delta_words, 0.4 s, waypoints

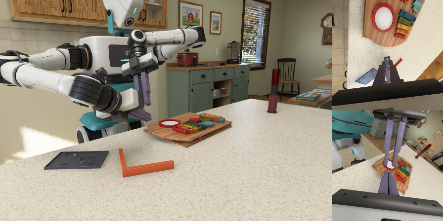R -69 194 681, 46 47 76, 88 -35 -32, 2. L -77 150 705, 13 83 -55, 88 -35 -31, 14. Base. Camera 283, 0 25 97, 100 2 0

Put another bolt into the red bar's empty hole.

R right 0 open 1 L right 5 down 19 near 11 close 3 B500500500
